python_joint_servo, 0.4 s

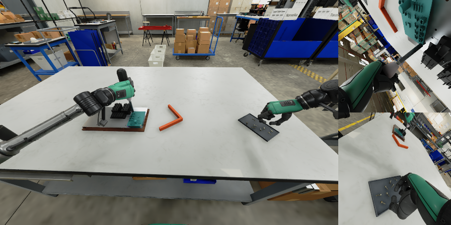R joints 64 58 -35 58 101 -90 -82, 559 -443 27, 0 2 -100, 30 95 2, 4, tips 17 34 107, 18 61 108, 6 44 74, -10 41 65, -21 39 59. L joints 56 59 -47 110 19 -28 -43, 682 226 150, 95 29 -13, -27 95 16, 0, tips 16 -62 116, 22 -47 118, 4 -32 116, -10 -37 75, -23 -36 72. Torso joints 151. Base. Head 2 29. Camera 199 2 433, 73 2 -69, 3 -100 -1
right.servo_j([1.121, 1.014, -0.610, 1.008, 1.757, -1.570, -1.435])
right.gripper.move(0.004)
right.move_thumb(0.017, 0.034, 0.107)
right.move_index(0.018, 0.061, 0.108)
right.move_middle(0.006, 0.044, 0.074)
right.move_ring(-0.010, 0.041, 0.065)
right.move_little(-0.021, 0.039, 0.059)
left.servo_j([0.970, 1.029, -0.822, 1.924, 0.339, -0.481, -0.758])
left.gripper.move(0.000)
left.move_thumb(0.016, -0.062, 0.116)
left.move_index(0.022, -0.047, 0.118)
left.move_middle(0.004, -0.032, 0.116)
left.move_ring(-0.010, -0.037, 0.075)
left.move_little(-0.023, -0.036, 0.072)
torso.move(0.151)
base.move(0.000, 0.000, 0.000)
head.move(0.027, 0.505)

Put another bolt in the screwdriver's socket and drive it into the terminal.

right.servo_j([1.124, 1.011, -0.611, 1.004, 1.755, -1.571, -1.435])
right.move_thumb(0.017, 0.033, 0.107)
right.move_little(-0.021, 0.039, 0.060)
left.servo_j([0.953, 1.022, -0.818, 1.921, 0.317, -0.477, -0.749])
left.gripper.move(0.001)
left.move_thumb(0.024, -0.074, 0.109)
left.move_index(0.019, -0.036, 0.112)
left.move_middle(0.004, -0.033, 0.116)
left.move_ring(-0.010, -0.040, 0.066)
left.move_little(-0.021, -0.039, 0.059)
